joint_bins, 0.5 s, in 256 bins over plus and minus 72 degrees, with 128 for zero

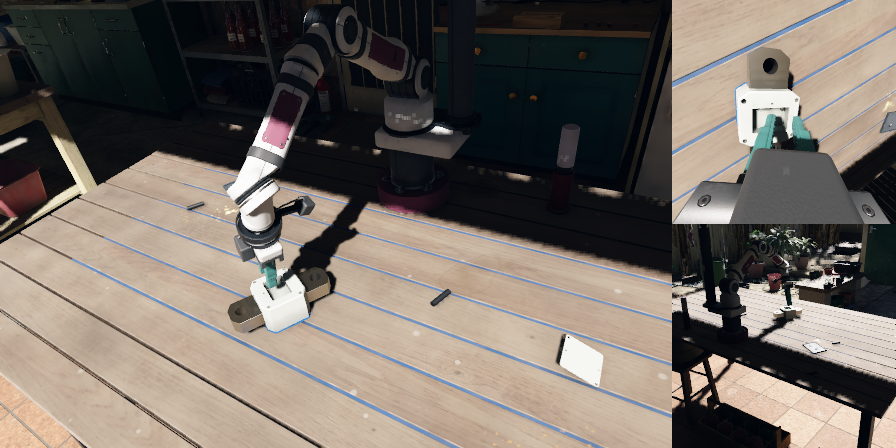R joints -2 50 76 -42 78 19, 451 -65 90, -18 -32 -93, -45 -81 37, 22. Camera 872 454 650, -63 -51 -59, -54 83 -14

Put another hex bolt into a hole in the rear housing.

135 119 139 130 124 130 71
